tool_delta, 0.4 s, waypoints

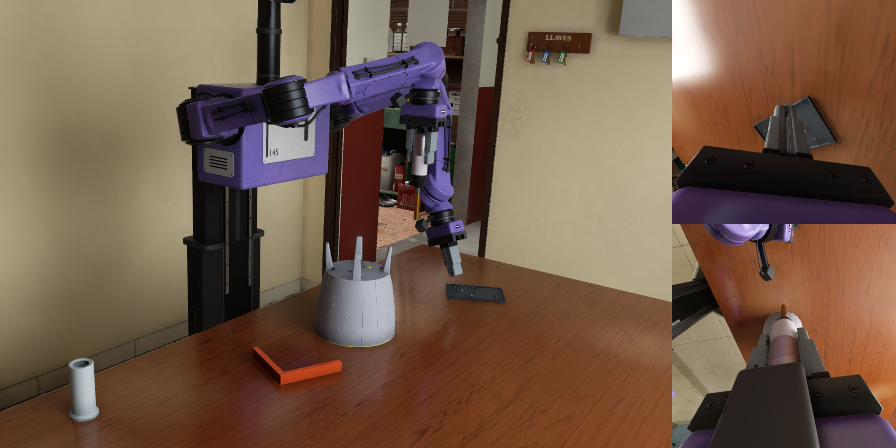R 202 242 1535, 0 100 0, 80 0 -60, 35. L 323 543 1629, 27 92 -29, -52 39 76, 3. Base. Camera 619, 1 26 97, 100 -4 0

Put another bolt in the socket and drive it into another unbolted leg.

R501500499500500500490 L533483472522548476503
